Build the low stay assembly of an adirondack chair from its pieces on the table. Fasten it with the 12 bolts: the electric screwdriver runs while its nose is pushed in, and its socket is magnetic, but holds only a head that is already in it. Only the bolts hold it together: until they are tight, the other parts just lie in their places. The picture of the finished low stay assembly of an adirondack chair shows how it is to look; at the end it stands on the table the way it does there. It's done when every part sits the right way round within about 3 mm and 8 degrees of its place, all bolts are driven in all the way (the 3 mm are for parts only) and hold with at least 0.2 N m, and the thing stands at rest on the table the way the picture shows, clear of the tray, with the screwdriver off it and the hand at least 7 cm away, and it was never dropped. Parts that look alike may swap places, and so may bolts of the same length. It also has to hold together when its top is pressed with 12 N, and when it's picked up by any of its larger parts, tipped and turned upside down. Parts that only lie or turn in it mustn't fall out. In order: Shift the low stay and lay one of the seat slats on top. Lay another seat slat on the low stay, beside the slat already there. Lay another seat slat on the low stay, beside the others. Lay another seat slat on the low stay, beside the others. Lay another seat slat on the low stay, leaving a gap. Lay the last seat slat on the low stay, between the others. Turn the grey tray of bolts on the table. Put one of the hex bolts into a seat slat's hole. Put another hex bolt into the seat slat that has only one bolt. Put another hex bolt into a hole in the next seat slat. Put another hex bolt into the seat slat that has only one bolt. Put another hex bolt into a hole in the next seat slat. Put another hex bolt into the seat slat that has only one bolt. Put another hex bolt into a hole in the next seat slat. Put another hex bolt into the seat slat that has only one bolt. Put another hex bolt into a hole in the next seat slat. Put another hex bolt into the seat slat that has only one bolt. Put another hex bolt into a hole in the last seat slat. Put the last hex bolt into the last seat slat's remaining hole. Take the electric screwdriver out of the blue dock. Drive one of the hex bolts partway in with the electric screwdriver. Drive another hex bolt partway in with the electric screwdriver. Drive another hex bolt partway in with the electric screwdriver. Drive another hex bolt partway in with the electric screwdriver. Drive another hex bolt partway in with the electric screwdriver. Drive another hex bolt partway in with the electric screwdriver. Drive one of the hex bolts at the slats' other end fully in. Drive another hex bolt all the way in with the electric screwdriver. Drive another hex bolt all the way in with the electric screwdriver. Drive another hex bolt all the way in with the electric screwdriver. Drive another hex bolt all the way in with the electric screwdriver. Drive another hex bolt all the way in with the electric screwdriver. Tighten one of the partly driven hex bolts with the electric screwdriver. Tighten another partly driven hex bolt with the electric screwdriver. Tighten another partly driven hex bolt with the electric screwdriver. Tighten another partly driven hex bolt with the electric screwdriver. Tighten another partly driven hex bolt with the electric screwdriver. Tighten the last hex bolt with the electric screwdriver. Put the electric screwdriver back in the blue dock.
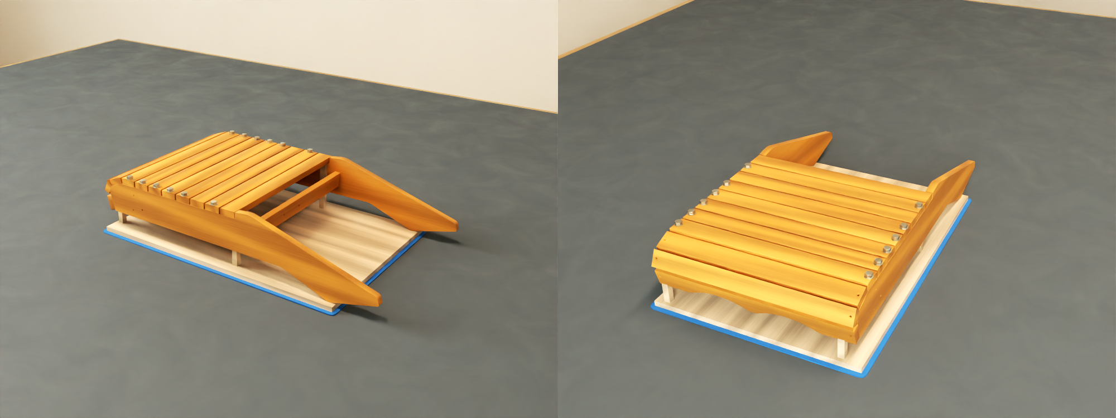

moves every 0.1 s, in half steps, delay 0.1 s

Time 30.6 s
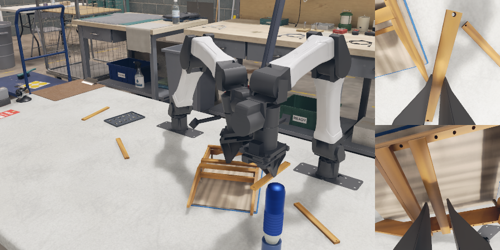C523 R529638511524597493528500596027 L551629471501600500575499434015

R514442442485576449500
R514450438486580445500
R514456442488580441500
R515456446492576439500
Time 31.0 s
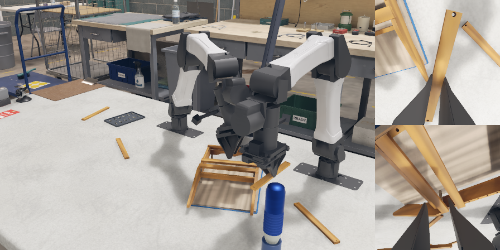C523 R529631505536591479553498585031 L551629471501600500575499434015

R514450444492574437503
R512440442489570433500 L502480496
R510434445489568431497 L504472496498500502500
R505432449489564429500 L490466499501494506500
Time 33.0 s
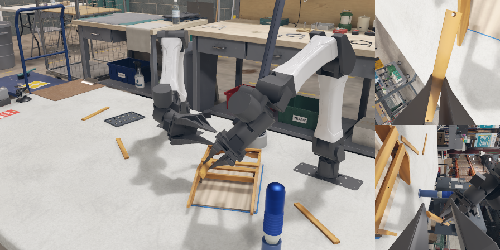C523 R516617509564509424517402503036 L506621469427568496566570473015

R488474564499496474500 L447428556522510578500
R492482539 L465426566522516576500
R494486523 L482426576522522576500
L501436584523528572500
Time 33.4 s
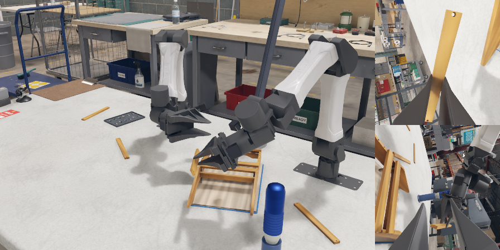C523 R514615519565500424500400501036 L500619475411546502545588483015

L519450593525532566500
R499490510498500498500 L539456603524538562500
L555460609522540556500
L565470608519542546500
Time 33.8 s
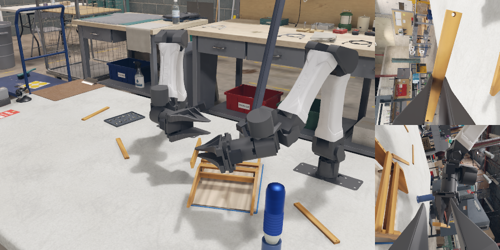C523 R513615520565498424499400501036 L502617485403521515520598492015

L569482602516538537500
L558492580512530523500
L542502556509520511500
L526506536506514503500
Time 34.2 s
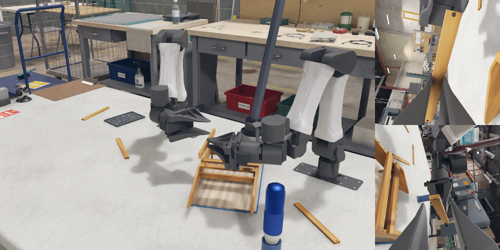C523 R513615520565499424499400501036 L511617498405503531503600501015

R499490506
L508508515504506500500
hold
hold
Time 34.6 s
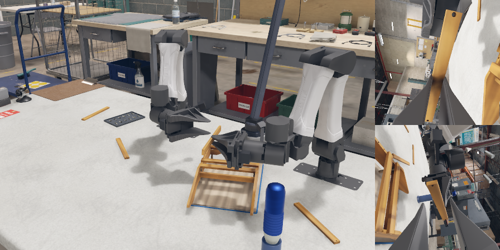C523 R513615520565499424499400501036 L513616500406501533502600501015

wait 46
R499490506
hold
hold
R501496488500500498500
R505504467504502500500
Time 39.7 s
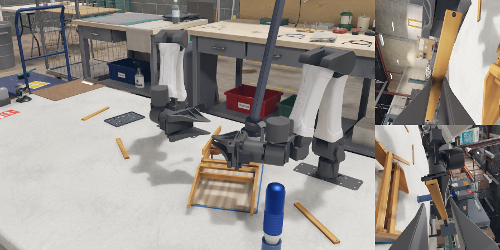C523 R513615520565499424499400501036 L513616500406501533501600502015

R505506455
R504506445
R507510449
R510512457
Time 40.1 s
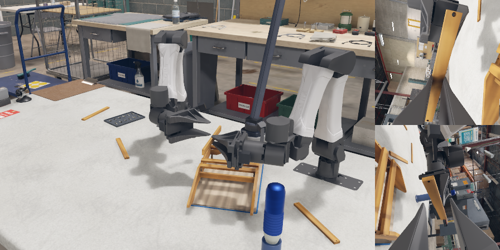C523 R514615516565498424499400502036 L513616500406501533501600502015

R510510463
R508510465
R509508467
R507508467
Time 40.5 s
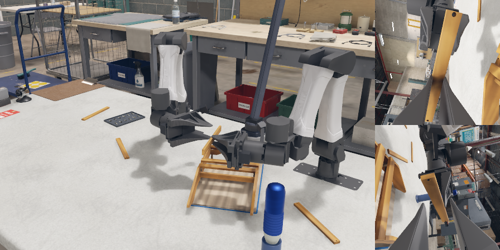C523 R515615511565499424499400501036 L513616500406501533501600502015

R507508471
R508508475
hold
hold
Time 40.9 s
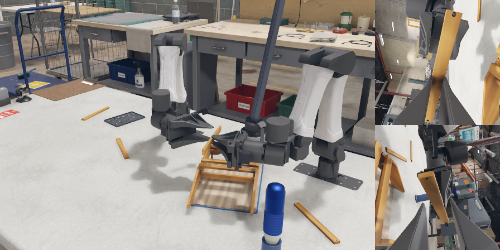C523 R516615509565499424499400501036 L513616500406501533501600502015

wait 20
R503506490
R501498506500500498500
R497488526496500496500
R495488533
R497492532498500496500
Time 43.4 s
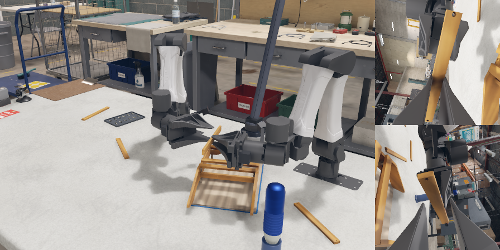C523 R516616509565499424499400501036 L513617500406501533501600502015

R503494510498500498500
R504496479500502498500
R507500467
R506500461 L505508510
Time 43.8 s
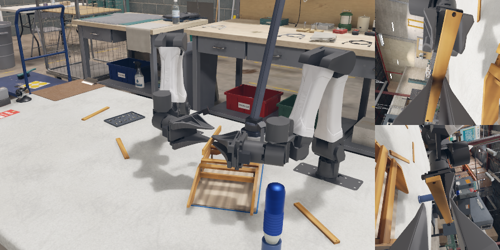C523 R516617511565499424498400500036 L513617500406501533501600502015

R504502461
R507504473
R506504481502500498500
hold
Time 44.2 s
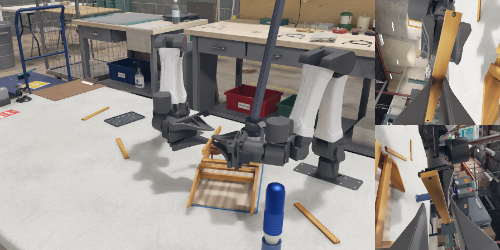C523 R516616508564498423498400501036 L513617500406501533501600502015

R505504487
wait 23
R501498510500500500500
R497494534500498502500
R495492547498498502500
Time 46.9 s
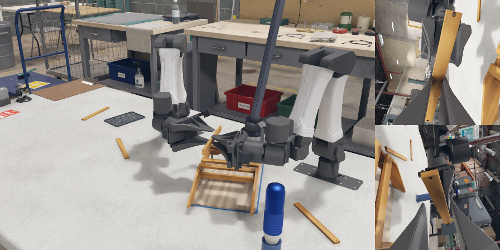C523 R516617507564499424498400500036 L513617501406501533501600502015

R493490551
R498488524496498502500
R499494488496502502500
R503502470
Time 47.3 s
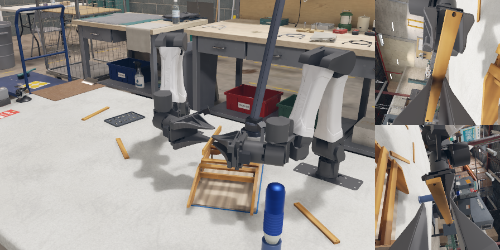C523 R516617512565499424498400499036 L513617500406501533501600502015

R504504463
R504506461498502502500
R505508471
R508506479500500502500
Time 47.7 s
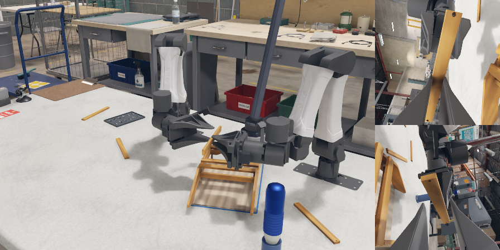C523 R516616509564498424498400501036 L513617501406501533501600502015

R507506485
hold
hold
hold
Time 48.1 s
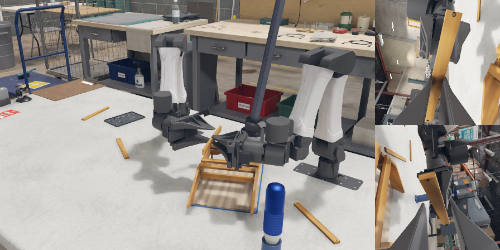C523 R516616508565498424498400501036 L513617501406501533501600502015

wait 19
R503508490502500502474
hold
hold
hold
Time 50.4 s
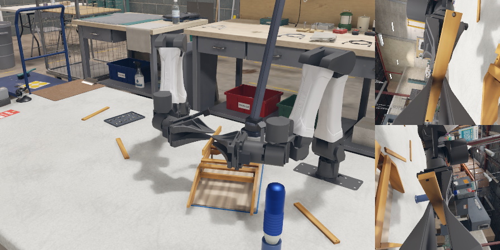C523 R517616508565498424498400501015 L513617501406501533502600502015

hold
R503508490502500502494
R503508490502500502504
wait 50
L505506510504504498515
hold
hold
hold
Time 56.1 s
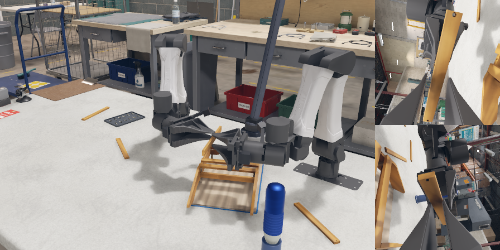C523 R517616508565498424498400501015 L513617501406501533502600502030

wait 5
L513502507502504500500
L524496504500504502500
L538496498498504502500
L550502493498502500500
L552508477501496494500
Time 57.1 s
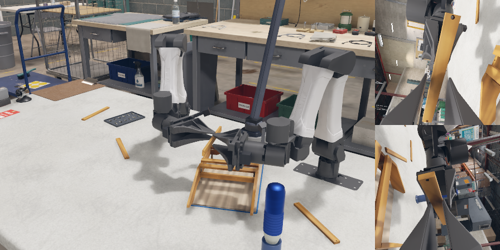C523 R517616508565499424498400501015 L515618500406501534502600503030

L545516465505490487500
L524524439506478479500
L501530407507464471505
R500510500500500504500 L487536391506454463500
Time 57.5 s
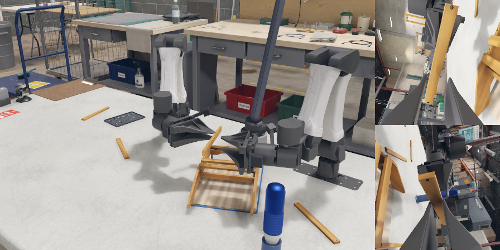C523 R517616508565499424498400501015 L520618495404503528504600503030

R493514513501500510500 L477540378504448457500
R495518509498500522500 L484540379501448452497
R502522498494500539500 L499544390503450447500
R513526491490494557500 L516550402504454443500
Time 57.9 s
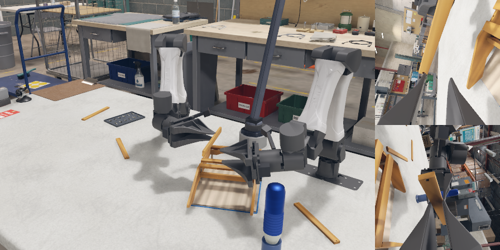C523 R516617508565500424501400501015 L518622481402517511518598508032

R524530483486490576500 L531550412506458441500
R532528479481482588500 L542550423504462439500
R541530488480474597500 L553546432504466439503
R540532502482468596500 L564542441504470437500
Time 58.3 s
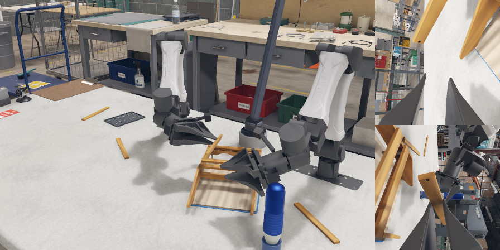C523 R519620506566514426530405508015 L519628467409541491539590516034

R536534514484464596500 L576538452504472437500
R529534527483460592500 L585534461503476435500
R524530536483456590500 L594532472505480435500
R519524544481450586500 L601536484509484433500
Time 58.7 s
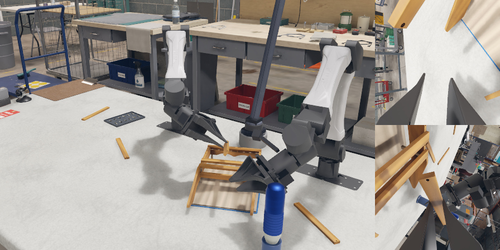C523 R525622505567532433558421521015 L526632461422560483556580523035

R511518551480446582500 L610544493513488430505
R506522556482440580500 L615546502515492430500
R500534558486436576500 L620542512517496430500
R496538563487432574500 L622536518517498430500
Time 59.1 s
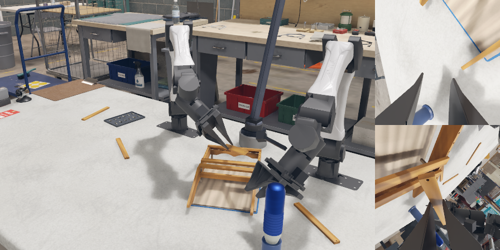C523 R530626510566552446575450544015 L539636458444581481575559531040

R495540565487428570500 L625532523519502430500
R491540567489424567500 L628526529519504432500
R487538570490422563500 L632522535521508433500
R485534570490418561500 L633520539522510435500
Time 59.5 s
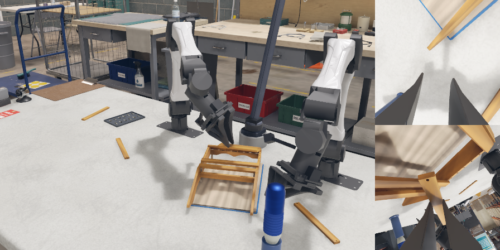C523 R531628517563566459570473566015 L551639459465593485586538534040

R485528572490418555500 L629516541524512439500
R487524568489420549500 L617514540523512445500
R488520564488424543500 L600512538521512454500
R490526555492436535500 L578514532518508464500
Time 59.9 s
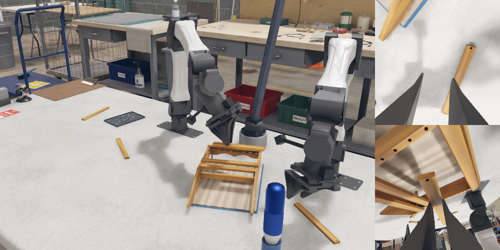C523 R530631526557578476549491587015 L566642464489599495593512534040

R491534545497450526500 L553516527516506476500
R493534529 L534516519
R496532517499482510500 L522514514
R497530510503492508500
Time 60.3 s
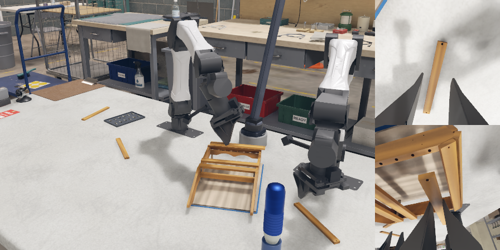C523 R530634532552584487526499596015 L574643467502600501595498532040

R499526508503496506500
hold
hold
hold
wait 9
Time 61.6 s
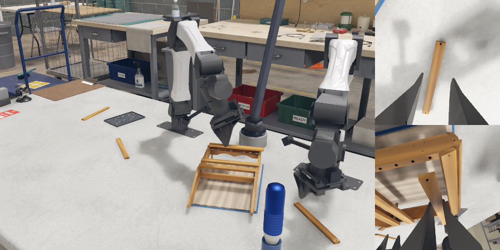C523 R530636533551585488524499597015 L575644468502600502595497531040

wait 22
L511518505504500496503
R504518502500498500500 L507534493498500498500
R504518502498498496500 L503552486494500499492
R502518504 L500572480492500501500
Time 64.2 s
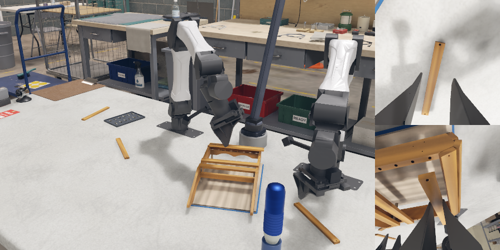C523 R530636533551585488524499597015 L575645468502600502595497531043

R498512504496498496500 L500578480492500499497
R494498505 L503570486496500498500
R492488505491498495500 L505556493498500498500
R492486505 L508538499500500498500
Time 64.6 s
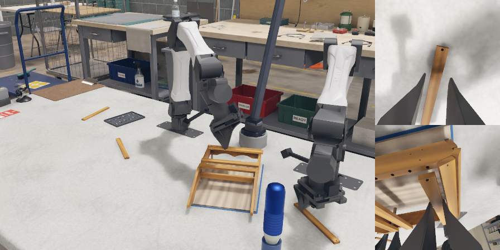C523 R529638533551585488525499597015 L574654467502600501595498531034

R493486507 L510524503502500496500
R492486505
R494496503496498496500
R494512505502498498500
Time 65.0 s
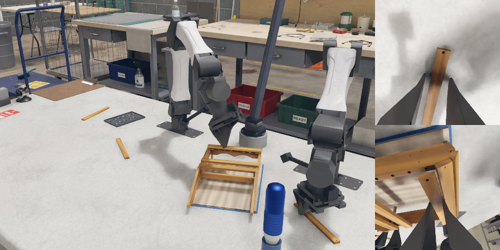C523 R528638534551585487524500597015 L574656467502600500595498531034

R496522504506498499500
R498522504
hold
hold
